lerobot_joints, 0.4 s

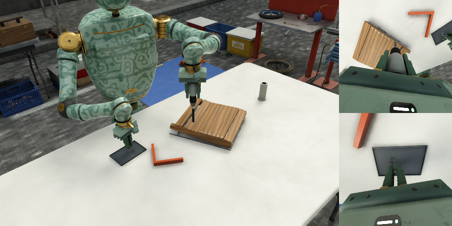R joints 47 21 -51 96 91 -131 -111, 466 -121 43, 0 1 -100, 52 -85 -1, 9. L joints 91 31 -69 86 133 -135 74, 544 176 266, 0 0 -100, -50 -87 0, 36. Torso joints 304. Base. Camera 1468 -292 893, -77 30 -57, 40 92 -6
{"right_j1.pos": 47.1, "right_j2.pos": 21.1, "right_j3.pos": -51.2, "right_j4.pos": 96.2, "right_j5.pos": 91.1, "right_j6.pos": -131.2, "right_j7.pos": -111.4, "right_grip.pos": 9, "left_j1.pos": 91.2, "left_j2.pos": 31.2, "left_j3.pos": -69.2, "left_j4.pos": 86.4, "left_j5.pos": 132.9, "left_j6.pos": -135.2, "left_j7.pos": 73.5, "left_grip.pos": 33, "t1.pos": 303.7, "forward.pos": 0.0, "left.pos": 0.0, "turn_left.pos": 0.0}

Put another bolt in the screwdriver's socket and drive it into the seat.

{"right_j1.pos": 48.1, "right_j2.pos": 21.7, "right_j3.pos": -51.8, "right_j4.pos": 96.0, "right_j5.pos": 91.6, "right_j6.pos": -130.6, "right_j7.pos": -62.7, "right_grip.pos": 9, "left_j1.pos": 100.7, "left_j2.pos": 23.3, "left_j3.pos": -74.7, "left_j4.pos": 84.7, "left_j5.pos": 140.9, "left_j6.pos": -134.8, "left_j7.pos": 82.1, "left_grip.pos": 24, "t1.pos": 303.9, "forward.pos": 0.0, "left.pos": 0.0, "turn_left.pos": 0.0}
